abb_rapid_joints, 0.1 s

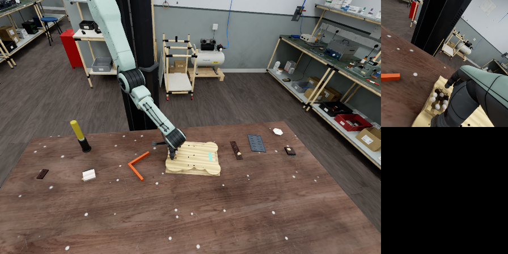R joints -65 21 53 27 -100 -135, 178 391 815, -1 0 -100, -95 -32 0, 57, tips 20 4 149, 20 107 150, 8 52 90, -14 48 80. Torso joints 829. Base. Camera 764 637 1592, -71 -19 -68, -34 94 9
MoveAbsJ [-65.0,20.8,52.7,26.6,-100.3,-135.4], vmax, fine, tool0;
g_MoveTo 56.6;
Set_thumb [19.6,4.3,149.0];
Set_index [19.7,107.5,150.1];
Set_middle [8.1,52.4,89.7];
Set_ring [-13.7,48.4,79.7];
Set_torso [829.3];
Set_base [0.0,0.0,0.0];

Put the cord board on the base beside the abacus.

MoveAbsJ [-64.9,19.2,59.3,27.1,-104.9,-133.1], vmax, fine, tool0;
g_MoveTo 57.1;
Set_thumb [19.7,4.9,149.0];
Set_index [19.7,107.9,150.0];
Set_middle [8.1,52.4,89.9];
Set_ring [-13.7,48.4,79.8];
Set_base [0.1,0.0,0.0];
